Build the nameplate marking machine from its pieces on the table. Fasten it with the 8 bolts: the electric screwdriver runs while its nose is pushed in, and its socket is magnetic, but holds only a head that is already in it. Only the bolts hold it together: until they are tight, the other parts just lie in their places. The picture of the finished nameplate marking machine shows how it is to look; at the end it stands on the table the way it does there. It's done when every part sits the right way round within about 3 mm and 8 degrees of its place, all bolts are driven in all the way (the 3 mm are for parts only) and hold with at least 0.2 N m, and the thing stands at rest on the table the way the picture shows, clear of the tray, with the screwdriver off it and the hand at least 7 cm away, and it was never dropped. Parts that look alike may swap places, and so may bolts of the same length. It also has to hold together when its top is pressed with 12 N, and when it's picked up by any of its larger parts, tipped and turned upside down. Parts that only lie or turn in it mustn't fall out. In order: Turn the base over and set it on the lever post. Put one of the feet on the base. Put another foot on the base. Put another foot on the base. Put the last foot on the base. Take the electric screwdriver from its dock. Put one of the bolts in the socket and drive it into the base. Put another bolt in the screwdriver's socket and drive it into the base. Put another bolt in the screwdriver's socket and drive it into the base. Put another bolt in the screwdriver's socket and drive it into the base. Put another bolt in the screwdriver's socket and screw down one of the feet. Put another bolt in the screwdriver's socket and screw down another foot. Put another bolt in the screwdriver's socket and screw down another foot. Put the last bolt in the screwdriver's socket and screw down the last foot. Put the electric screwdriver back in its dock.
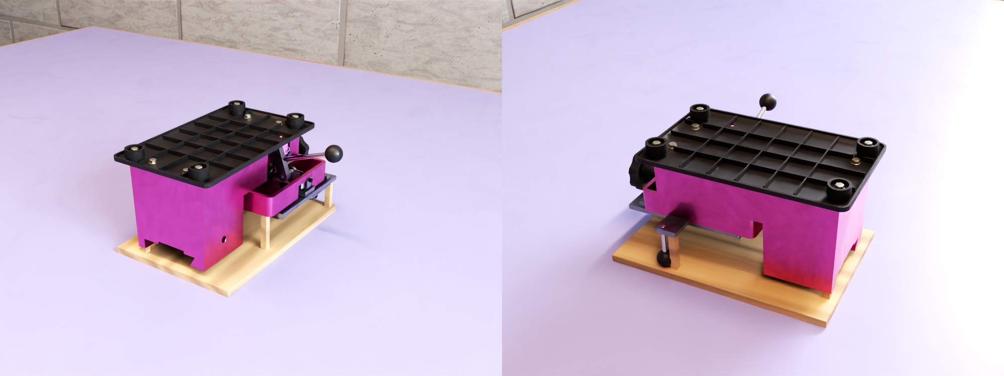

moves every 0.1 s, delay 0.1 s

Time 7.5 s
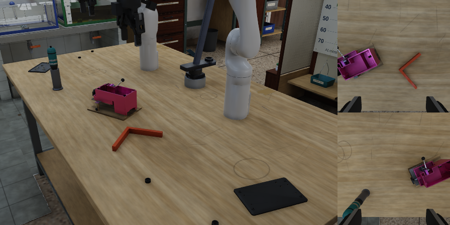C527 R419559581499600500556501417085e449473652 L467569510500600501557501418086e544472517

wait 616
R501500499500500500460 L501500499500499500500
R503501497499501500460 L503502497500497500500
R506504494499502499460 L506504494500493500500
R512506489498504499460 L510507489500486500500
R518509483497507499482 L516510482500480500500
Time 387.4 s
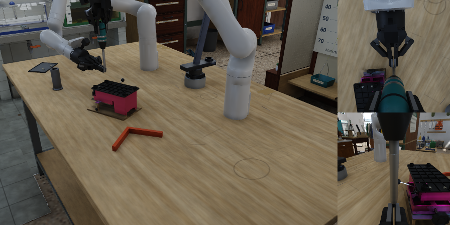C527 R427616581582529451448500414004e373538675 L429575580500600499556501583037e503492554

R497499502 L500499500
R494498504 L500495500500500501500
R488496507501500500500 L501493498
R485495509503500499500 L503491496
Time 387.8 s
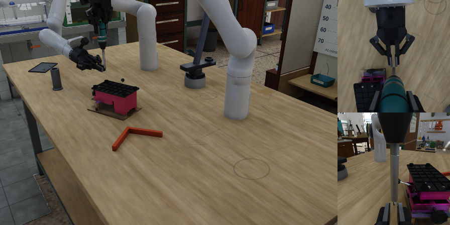C527 R425614582582529451448500414010e373537676 L429575580499600499556501583037e504492554

R483494512507501499500 L506490490
R482494514512502499497 L510490485
R478493518517504499500 L515490479
R474492522522505498500 L520489474
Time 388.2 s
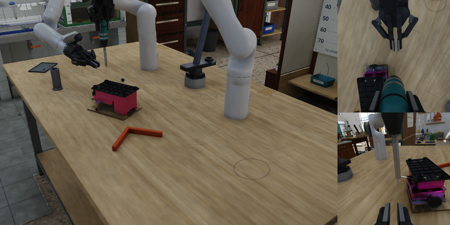C527 R416612588581536453445515418004e377529676 L433571574499600499556501583037e509487550

R469491526526506498500 L523490467
R466492528528508498500 L526492464e529482484
R464494529529510499500 L528496463
R462496531530511499500 L529499462
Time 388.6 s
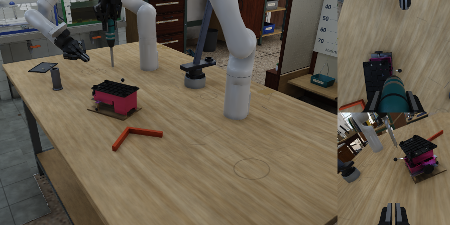C527 R402609600577551461437547438004e384516672 L444568559499600499556501583037e521479543

R462498531530512500500 L528503462
R462500532529513501500 L527507463
R462502531529514501500 L525509466
R461504532529515502500 L522509470
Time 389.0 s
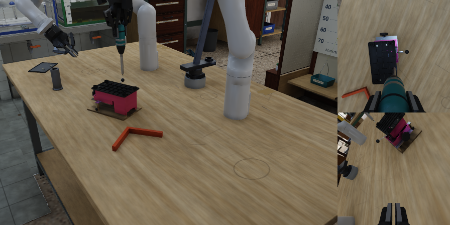C527 R387609612571564470429564471004e387511668 L454571545499600499556501583037e530475537

R462507532528516503500 L518509477
R461508532528516504500 L513508483
R460511532527517505500 L508509489
R460514532527518506500 L505511493
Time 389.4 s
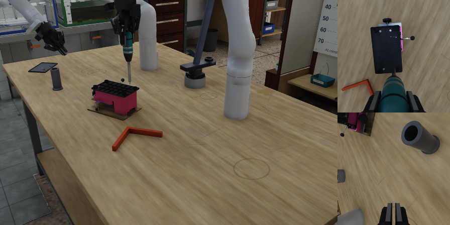C527 R368613627561578485425563522004e387512660 L461576535499600499556501583037e537473533

R461517533526520507500 L502511498
R461519532525520508500 L501508500
R460521533524520509500 L500504501
R461523532523521510500
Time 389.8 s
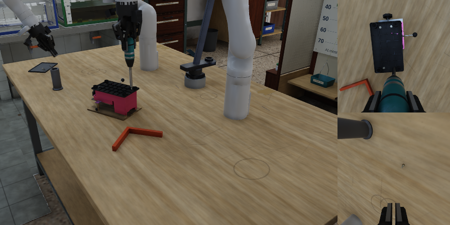C527 R351621642550587499433539563004e384517655 L462580535499600499556501583037e536473533

R463523530521520510500 L500499500
R467522527519518510500e492518484
R472521522516515509500
R477517517512512508500
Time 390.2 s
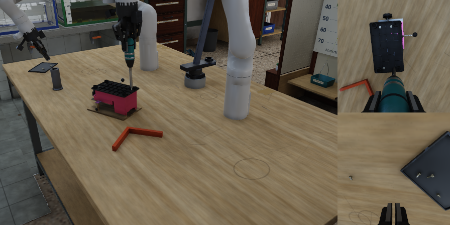C527 R336629654540591511450511586004e380525650 L462580535499600499556501583037e536473533

R484517513508508506500
R491518507505504504500
R496517503503502502500
R499513501
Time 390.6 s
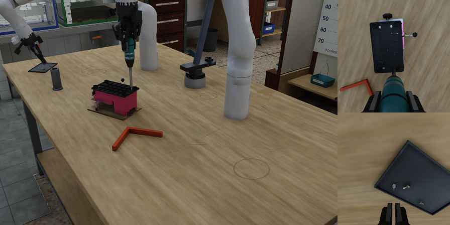C527 R332637658536592516458501591004e378529648 L462580535499600499556501583037e536473533

R499507501
hold
R500501500
hold
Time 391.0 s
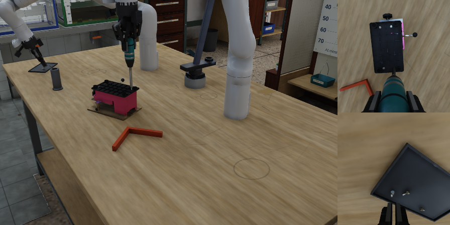C527 R332639659535592516458500591004e378530648 L462580535499600499556501583037e536473533

hold
hold
R500499500
hold
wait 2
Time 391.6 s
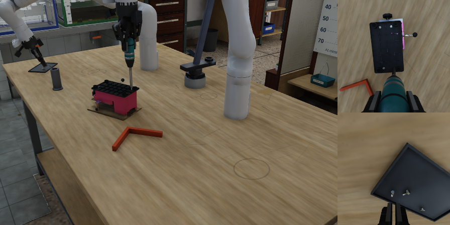C527 R332638659535592516458500591004e378530648 L462580535499600499556501583037e536473533

hold
hold
hold
hold
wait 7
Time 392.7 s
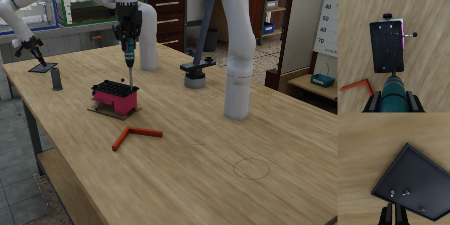C527 R332638659535592516458500591004e378530648 L462580535499600499556501583037e536473533

hold
hold
hold
hold
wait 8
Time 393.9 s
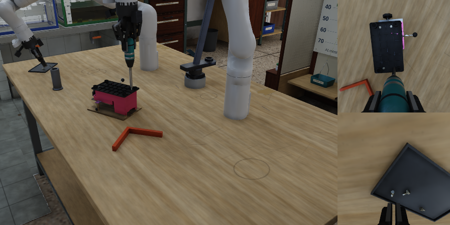C527 R332638659535592516458500591004e378530648 L462580535499600499556501583037e536473533

hold
hold
hold
hold
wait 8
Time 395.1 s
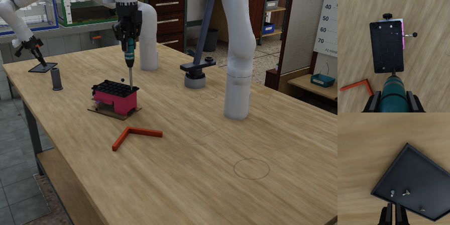C527 R332638659535592516458500591004e378530648 L462580535499600499556501583037e536473533

hold
hold
hold
hold
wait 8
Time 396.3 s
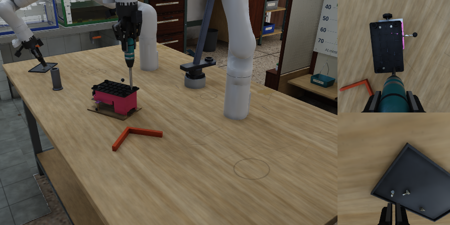C527 R332638659535592516458500591004e378530648 L462580535499600499556501583037e536473533

hold
hold
hold
hold
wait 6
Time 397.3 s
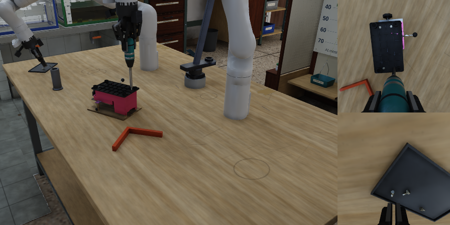C527 R332638659535592516458500591004e378530648 L462580535499600499556501583037e536473533

hold
hold
hold
hold
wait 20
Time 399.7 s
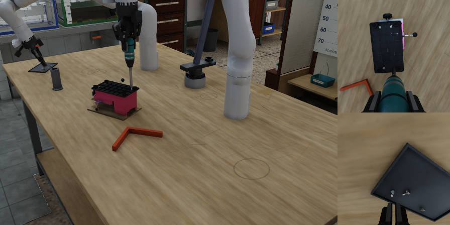C527 R332638659535592516458500591004e378530648 L462580535499600499556501583037e536473533

hold
hold
hold
hold
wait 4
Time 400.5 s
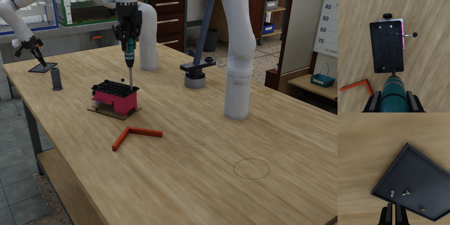C527 R332638659535592516458500591004e378530648 L462580535499600499556501583037e536473533

hold
hold
hold
hold
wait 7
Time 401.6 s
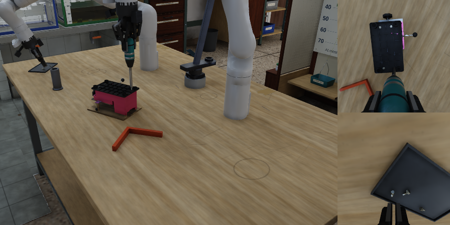C527 R332638659535592516458500591004e378530648 L462580535499600499556501583037e536473533

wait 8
L500500500
L501501500
L501501500
L501501500
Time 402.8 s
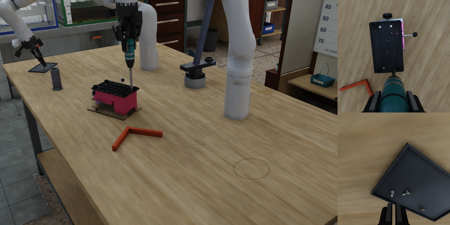C527 R332638659535592516458500591004e378530648 L462580535499600499556501583037e536473533

L500501500
hold
L500501501
L500501501
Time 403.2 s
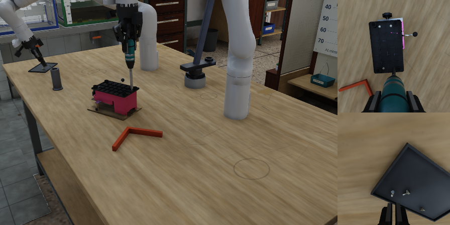C527 R332638659535592516458500591004e378530648 L462581535499600499556501583037e536473533

L500501500
L500500500
hold
hold
hold
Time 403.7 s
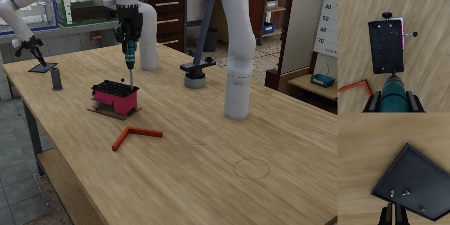C527 R332638659535592516458500591004e378530648 L462582535499600499556501583037e536473533

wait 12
R500501500 L500501500
R500503500 L500502500
R501506499 L500503500
R501508499 L500504500
R500507499 L500506500
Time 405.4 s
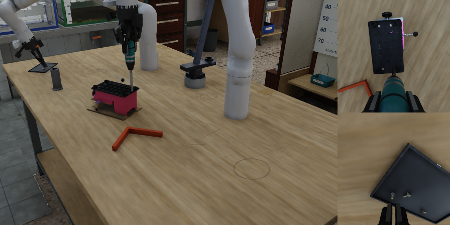C527 R332641658535592516458500591004e377531647 L462582535499600499556501583037e535473533

R500505500 L500507500
R499503499 L500507500
R498502499
R495501498
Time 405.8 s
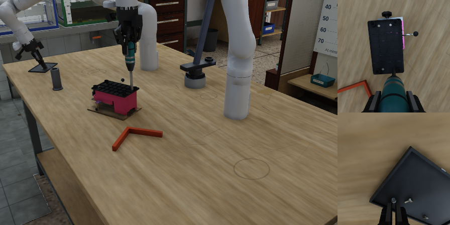C527 R331642658535592516458500591004e377532647 L462583535500600499556501583037e535474533

R493500497
R493500496
R492500496
R493501497 L501506500
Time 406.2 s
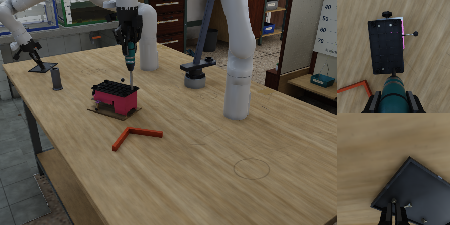C527 R328642656535592516458500591004e375536647 L462583535500600499556501583037e535474533

R495501498500500500505
hold
R500500500
R501498501
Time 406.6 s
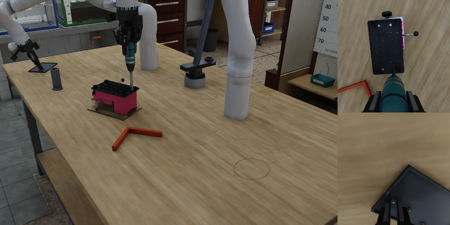C527 R327642656535592516458500591008e374538647 L462584535499600499556501583037e535474533

R501494500 L500506500
R500490500
R500491500
R500494500
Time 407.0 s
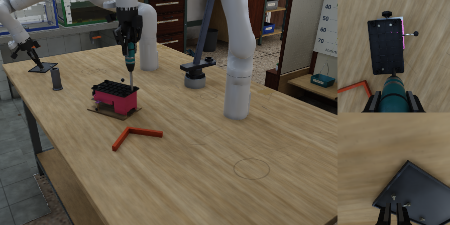C527 R327639656535592516458500591008e375535647 L462584535500600499556501583037e535474533

hold
R500500500
hold
L500506500
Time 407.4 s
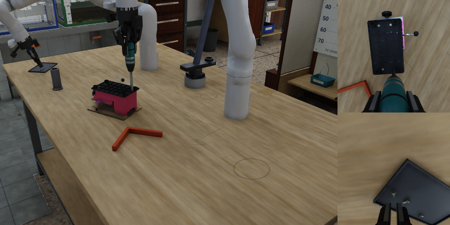C527 R327638656535592516458500591008e375535647 L462584535500600499556501583037e535474533

hold
hold
hold
hold
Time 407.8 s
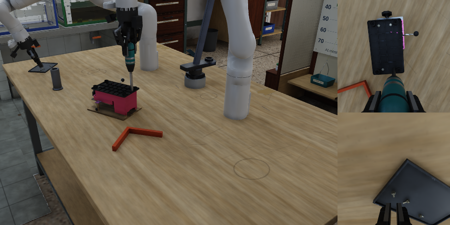C527 R327639656535592516458500591008e375535647 L462584535500600499556501583037e535474533

hold
hold
L500506500
hold
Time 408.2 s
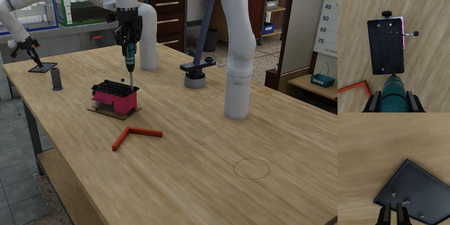C527 R327639656535592516458500591008e375535647 L462584535500600499556501583037e535474533

hold
hold
hold
hold
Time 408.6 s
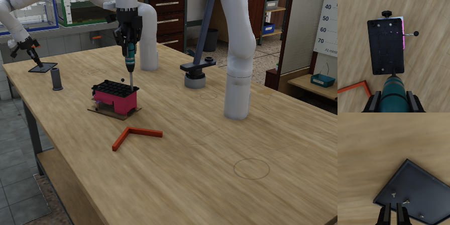C527 R327639656535592516458500591008e375535647 L462584535500600499555501584037e534474533

hold
hold
hold
hold
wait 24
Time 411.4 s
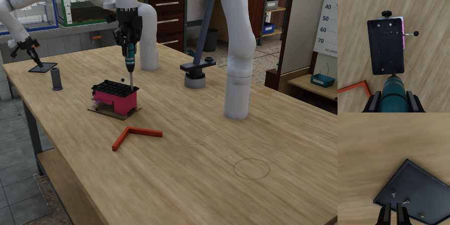C527 R327639656535592516458500591008e375535647 L462584535500600499556501583037e534474533

hold
hold
hold
hold
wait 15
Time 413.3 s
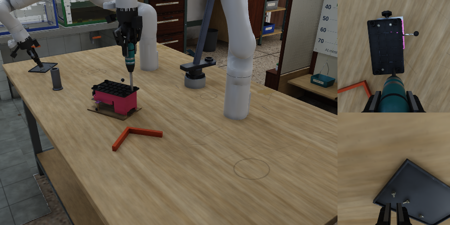C527 R327639656535592516458500591008e375535647 L462584535500600499556501583037e534474533

hold
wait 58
L501505500
hold
hold
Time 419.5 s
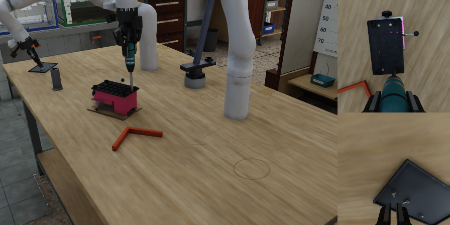C527 R327639656535592516458500591008e375535647 L462584535499600499556501583037e535474533

hold
hold
hold
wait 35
R500499500 L500502500
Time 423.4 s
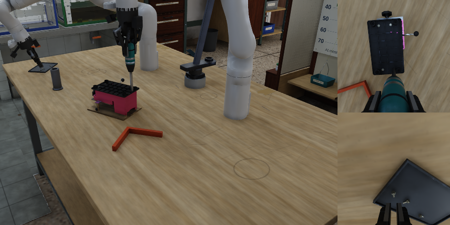C527 R327639656535592516458500591008e375535647 L462584535499600499556501583037e535474533

L500498500
R503498498499500501500 L501491500
R506498495499500502500 L501484500
R511498490499500503500 L500476500
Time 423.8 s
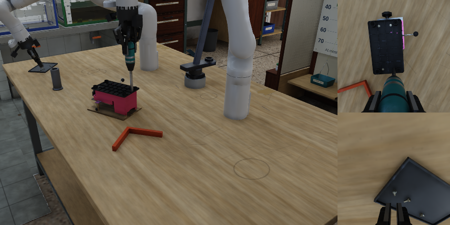C527 R328638655534593515458500591008e377532647 L462581535499600499556501583037e537473533

R518498485498500504500 L499477500
R525498480497501506500 L500484500
R529496476497501508500 L500490500
R533496474497500509500
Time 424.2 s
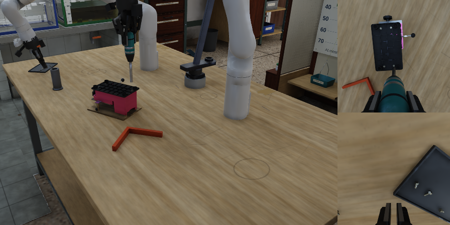C527 R338637647527596512459500591008e386517643 L462574535499600499556501583037e538473532

R535496474496500509500
R535496474496501508500
R532496475496501507500
R527497479497501506500
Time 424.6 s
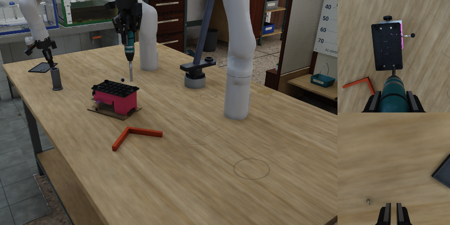C527 R352636636515599506459500591008e400502639 L462574535499600499556501583037e538473532

R521498484498501505500
R514503489498500503500
R508509494499500502500
R504512498
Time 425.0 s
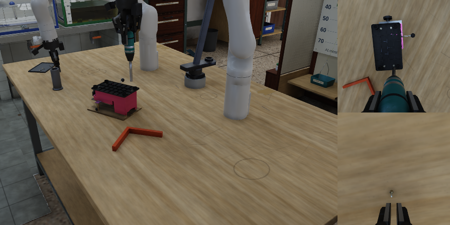C527 R359637631509599504460500592008e406497638 L462574535499600499556501583037e538473532

R502511499
R500506500
hold
R499500500
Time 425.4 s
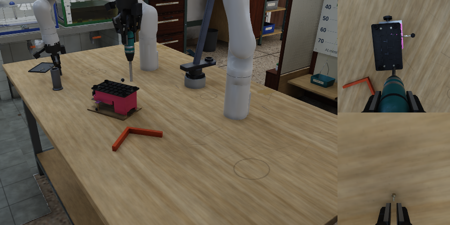C527 R359640631509600504460500592008e405499637 L462574535499600499556501583037e538473533

hold
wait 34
R500501500
R500502500500501500500
R501505500500502500500
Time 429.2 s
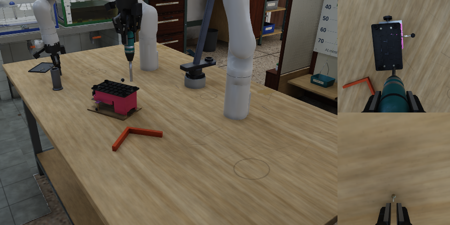C527 R359640631509600504460500592008e404499637 L462574535499600499556501583037e538473532

R500507500500503500500
R500508500
R500506500
R500503500
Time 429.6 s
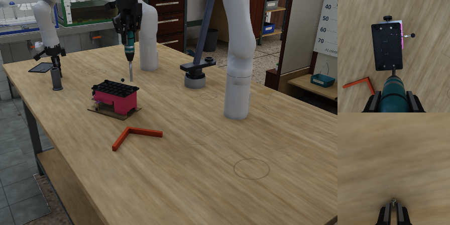C527 R359643631509599504463500593008e403501636 L462574535499600499556501583037e538473532

hold
R500500500500500500492
hold
hold
hold
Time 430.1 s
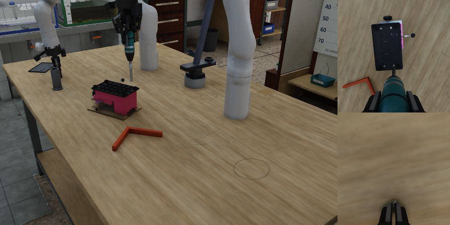C527 R359643631509599504463500593002e403501636 L462574535499600499556501583037e538473532

hold
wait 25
R500496500 L498498503500501500500
R500491499 L496498506500502500500
R501484499499499500500 L491497513500504500500
